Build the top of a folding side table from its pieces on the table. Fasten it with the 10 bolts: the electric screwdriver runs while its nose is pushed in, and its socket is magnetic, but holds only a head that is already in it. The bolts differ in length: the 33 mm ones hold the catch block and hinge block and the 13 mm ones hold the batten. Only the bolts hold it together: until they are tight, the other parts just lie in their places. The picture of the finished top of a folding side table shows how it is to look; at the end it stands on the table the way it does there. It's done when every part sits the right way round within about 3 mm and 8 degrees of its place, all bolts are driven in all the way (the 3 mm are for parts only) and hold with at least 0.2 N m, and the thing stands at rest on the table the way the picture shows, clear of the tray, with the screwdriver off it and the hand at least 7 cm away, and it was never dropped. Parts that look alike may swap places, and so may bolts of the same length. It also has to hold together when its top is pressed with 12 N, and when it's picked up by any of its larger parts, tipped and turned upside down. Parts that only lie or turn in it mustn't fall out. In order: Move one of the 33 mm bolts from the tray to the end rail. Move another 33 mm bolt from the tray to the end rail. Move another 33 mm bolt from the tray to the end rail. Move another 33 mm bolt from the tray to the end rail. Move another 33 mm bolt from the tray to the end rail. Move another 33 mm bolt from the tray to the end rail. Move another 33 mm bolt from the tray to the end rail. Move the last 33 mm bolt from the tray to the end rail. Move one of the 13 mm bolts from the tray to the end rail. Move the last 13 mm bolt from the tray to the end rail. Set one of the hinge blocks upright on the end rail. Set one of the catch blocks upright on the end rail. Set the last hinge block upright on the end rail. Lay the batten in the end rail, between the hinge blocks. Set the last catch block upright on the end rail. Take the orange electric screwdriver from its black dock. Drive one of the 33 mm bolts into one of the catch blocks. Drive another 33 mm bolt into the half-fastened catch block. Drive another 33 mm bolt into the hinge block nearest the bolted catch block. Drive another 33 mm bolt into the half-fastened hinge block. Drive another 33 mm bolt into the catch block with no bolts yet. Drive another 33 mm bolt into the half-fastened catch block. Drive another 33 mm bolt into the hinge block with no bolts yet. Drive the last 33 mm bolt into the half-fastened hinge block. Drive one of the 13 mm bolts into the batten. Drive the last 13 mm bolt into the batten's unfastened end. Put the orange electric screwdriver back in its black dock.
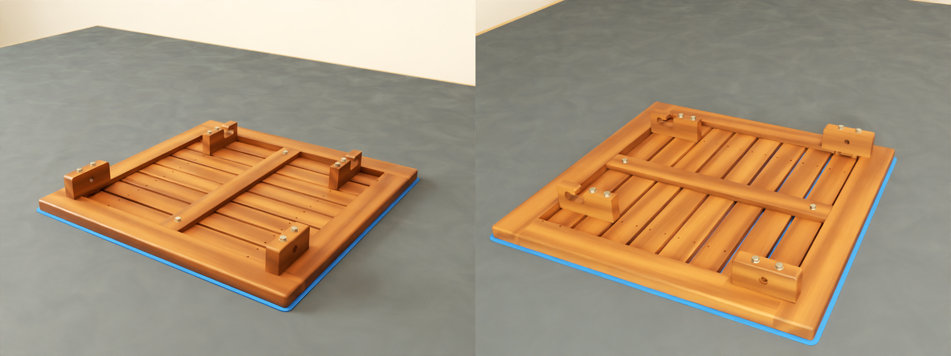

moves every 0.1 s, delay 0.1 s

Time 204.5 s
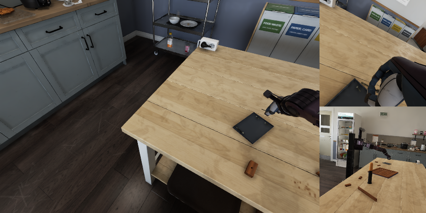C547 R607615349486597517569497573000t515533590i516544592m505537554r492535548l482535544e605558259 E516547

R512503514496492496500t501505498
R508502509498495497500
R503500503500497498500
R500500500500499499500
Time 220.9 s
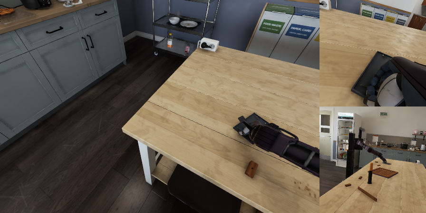C547 R585634340476590537581498558000t516532590i516546592m505536562r492534555l482533550e606574253 E516547

Rt499503500
Rt499499500i499500500
Rt499501499i500497499m500500499
Rt500503498i501496497m500500497r500500497l500500498
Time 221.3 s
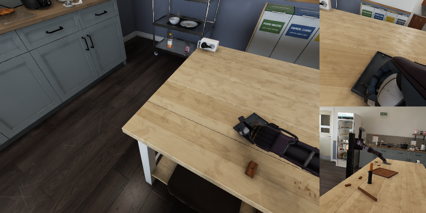C547 R585634340476590537581498558000t515533590i516544592m505536562r492534555l482533550e606574253 E516547

R499501499i501496498
Rm500500497l501500498
Rm500500497r500500498l501500498
Rr500500498
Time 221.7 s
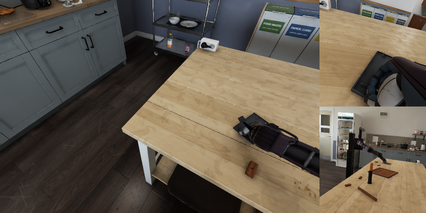C547 R585634340476590537581498558000t516533590i516544592m505536559r492534553l482533548e605574253 E516547

Rm500500497r500500498l500500498
Rr500500498l500500498
Rm500500498
R499498499m500501498r500501498l500501499
R499496499
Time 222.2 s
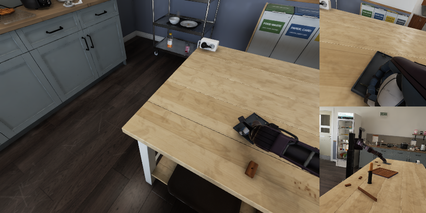C547 R585634340476590537581498558000t516533590i516544592m505536555r492534550l483533545e605574253 E516547

R499494500l500501499e501494501
R499492500r500501499
R499487500l500501499
R499481500
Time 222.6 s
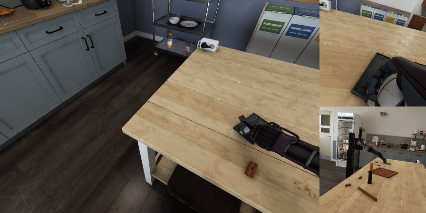C547 R585633340476590537581498558000t515532590i516543592m505537554r492535548l482534544e606572253 E516547

R499473500
R501468502499498499500
R506472508497492496500
R510478513495488494500
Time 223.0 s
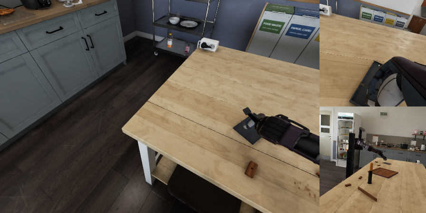C547 R586621340476590536580497560000t515532590i516543592m505537554r492535548l482535543e608566252 E516547

R512487516495486494500
R513493517495485494500
R514497517495484493500e496489512
R514498517495484493500
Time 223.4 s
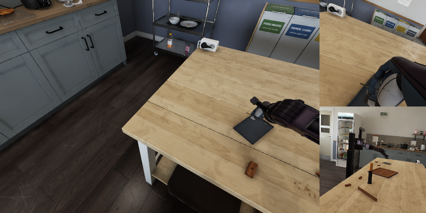C547 R591616346478594525567496574000t515532590i516543592m505537554r492535548l482535543e607562255 E516547

R513499516495485493500
R512501515496485493500
R511502513497487494500i500496498
R510502511497489495500
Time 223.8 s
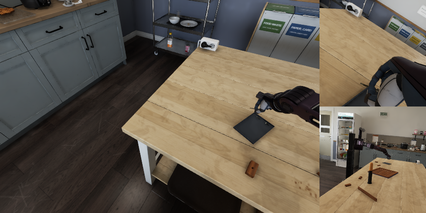C547 R597616353483598513548497588000t515532590i516543592m505537554r492535548l482535543e604558261 E516547

R507501509497492496500
R504501506498494497500i501496497
R502500503
R500499500500499499500
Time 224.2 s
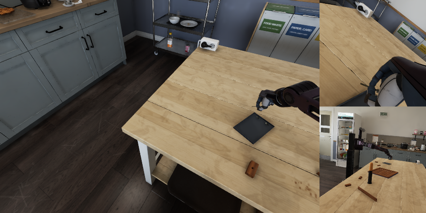C547 R601617357487599507536498593000t515532590i516543592m505537554r492535548l482535543e601559266 E516547

R499499499
hold
hold
hold
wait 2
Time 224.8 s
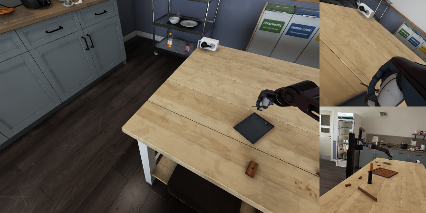C547 R601617357488599507535498594000t515532590i516543591m505537554r492535548l482535543e600559266 E516547

hold
B501498497
B503492488
B506483474
B508474459
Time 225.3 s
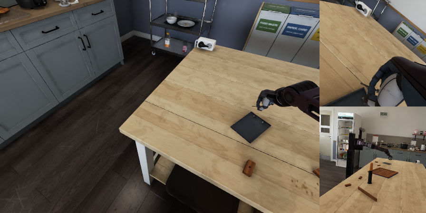C547 R602616357488599507535498594000t515532590i516543591m505537554r492535548l482535543e600559267 E516547

B511466447
B513460438
B514456431
B514454427
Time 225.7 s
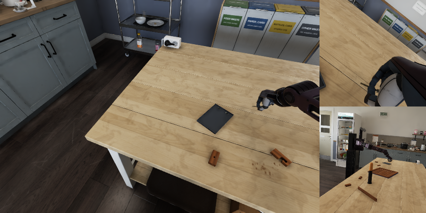C547 R601617357488599507535498593000t515532590i516543591m505537554r492535548l482535543e597559269 E516547

B514453426
B513456430
B512459436
B511466446
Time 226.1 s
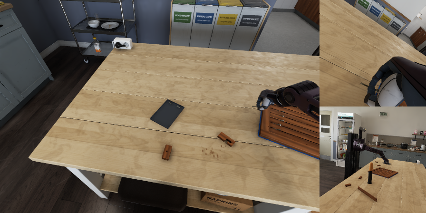C547 R601617357487599507535498594000t515532590i516543591m505537554r492535548l482535543e596559268 E516547

B509473458
B506482471
Rt501504498 B503491486
hold
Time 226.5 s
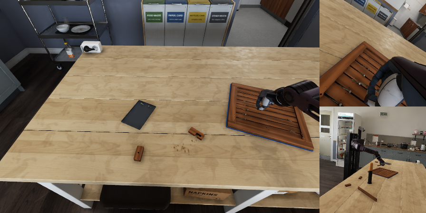C547 R600617357487599507535498594000t515532590i516543591m505537554r492535548l482535543e599559267 E516547

hold
hold
hold
hold
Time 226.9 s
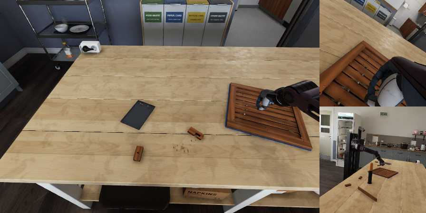C547 R601617357488599507535498594000t515532590i516543591m505537554r492535548l482535543e601559266 E516547

hold
hold
hold
Ri500496498
hold
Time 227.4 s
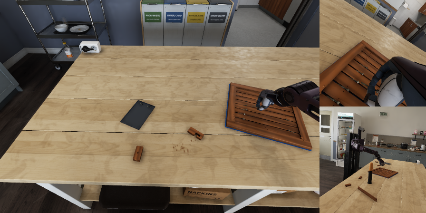C547 R601617357488599507535498594000t515532590i516543591m505537554r492535548l482535543e601559266 E516547

hold
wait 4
R499501499
R499510500
R498518500
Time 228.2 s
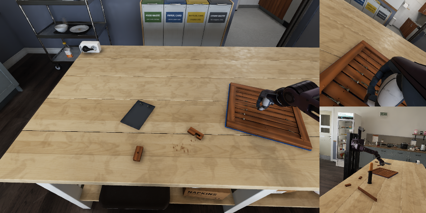C547 R601617357488599507535498594000t515532590i516543591m505537554r492535548l482535543e600559266 E516547

R498523501
R498523500
R498519500
R499513500
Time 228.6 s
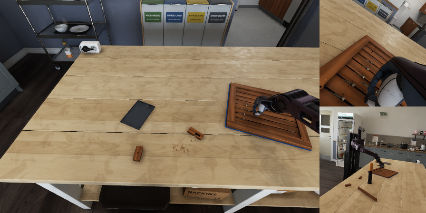C547 R601626357488599506535498594000t515532590i516543591m505537554r492535548l482535543e598564268 E516547

R499509500i501497499
R498506500
R498504500
R499503499t500505498i500497498
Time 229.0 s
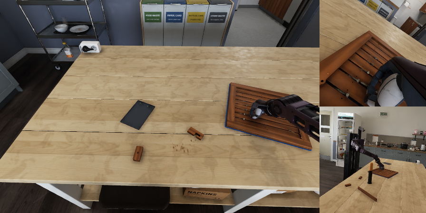C547 R601631357488599507535498594000t516532590i516543592m505537554r492535548l482535543e597567269 E516547

R499502499
Rt500503498i500498498
R499500499t501501499i501499499
R499500500t500498500i500501500
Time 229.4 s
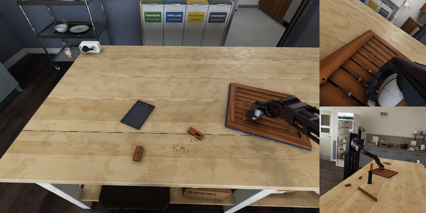C547 R601632357488599507535498594000t515533590i516543592m505537554r492535548l482535543e597567269 E516547

R497500501t500496500i500503500
R494499503
R494499503t500500501i500504500m500499504r500499503l500500502
R496499503t500501500m500500505l500499503
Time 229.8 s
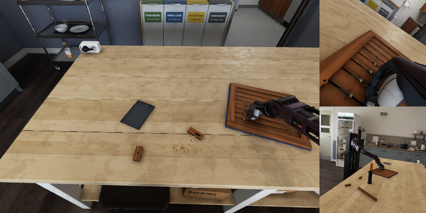C547 R600633358488599507535498594000t515529590i516546592m505537554r492535548l482535543e596568270 E516547

Ri499502500m500500505
R498499499m500500505r500500502l501498503
R497499495t499500500
R496499492r500500502l500499502
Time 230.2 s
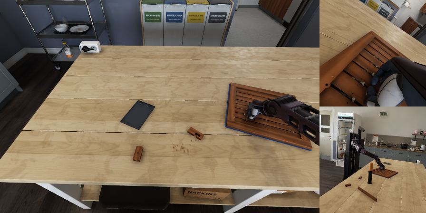C547 R599633359488599507535498594000t515530590i515549592m505537560r492534551l482533547e596568270 E516547

R497499494
Rr500500502l500500501
Rl500500501
Rr500500502
Rl500500501
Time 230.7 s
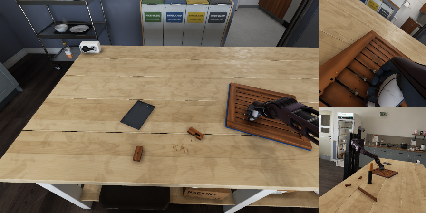C547 R598633357488599507535498594000t514530590i515549592m505537562r492534554l482532549e597567269 E516547

R499499499
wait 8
Rt500497500i500503500
R499497501
R500494502
R500489501
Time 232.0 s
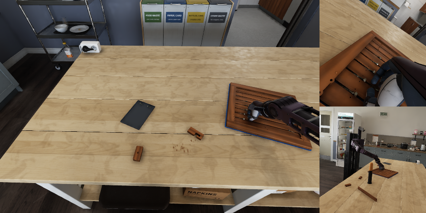C547 R598632357488599507535498594004t514528590i515551592m505537562r492534555l482532550e597567269 E516547

R500485500e503489499
R500478499
R501473498500501500500
R505474494502506503500
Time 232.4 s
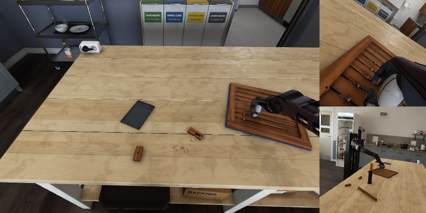C547 R599625357488599507535498593004t514527590i515552592m505537562r492534555l482532550e598563268 E516547

R511478489504511505500
R514485486505513506500
R515492486505514507500
R515497486505515507500
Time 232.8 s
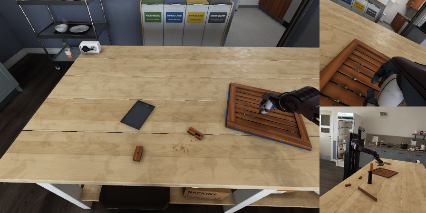C547 R603617353482597515550496586004t514527590i515552592m505537562r492534555l482532550e603559262 E516547

R515500486505516507500
R515501485505515507500
R515502486505514506500
R513503488504513506500
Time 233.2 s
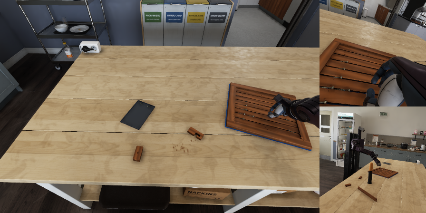C547 R610617348477593527568496573004t514527590i515552592m505537562r492534555l482532550e607561254 E516547

R511503490504512505500
R508502492503509504500
R505501494502506503500
R502500496501503501500
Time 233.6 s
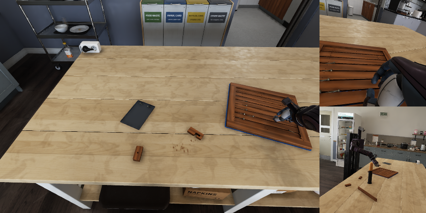C547 R615618344475590535579498561004t514527590i515552592m505537562r492534555l482532550e609563249 E516547

hold
hold
R499500500
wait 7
B500501501
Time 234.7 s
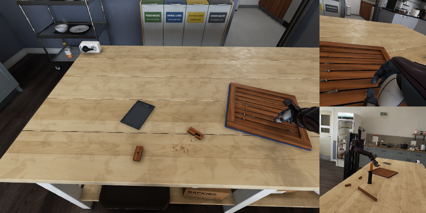C547 R615618344475590536580498560004t514527590i515552592m505537562r492534555l482532550e610563248 E516547

B498505509
B495513522
B491523537
R496497500 B487531549
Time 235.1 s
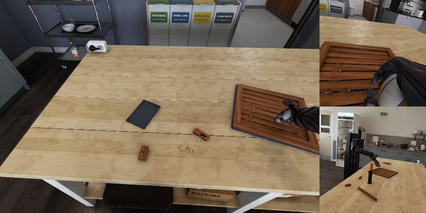C547 R614619344475590536580498560004t514527590i515552592m505537562r492534555l482532550e610563247 E516547

Re500496501 B484537560
B482541567
B481543572
B480543572
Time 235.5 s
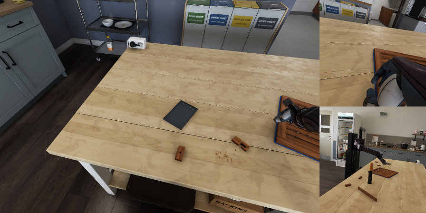C547 R615619344475590536580498560004t514527590i515552592m505537562r492534555l482532550e613562245 E516547

B481542570
B482540565
B485535557
B488528547
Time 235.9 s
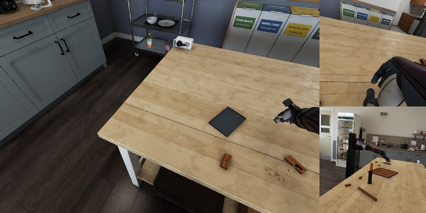C547 R615619344476590536580498560004t514527590i515552592m505537562r492534555l482532550e613562246 E516547

B492520533
B495511519
hold
hold
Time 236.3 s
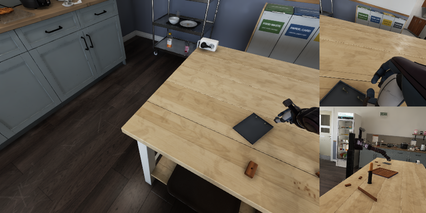C547 R616618344476590536580498560004t514527590i515552592m505537562r492534555l482532550e611562248 E516547

hold
hold
hold
hold
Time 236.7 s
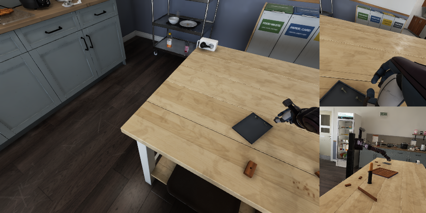C547 R615619344476590536580498560004t514527590i515552592m505537562r492534555l482532550e610562248 E516547

hold
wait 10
R498506501500501500500
R496515502500503500500
R495522503500504500500
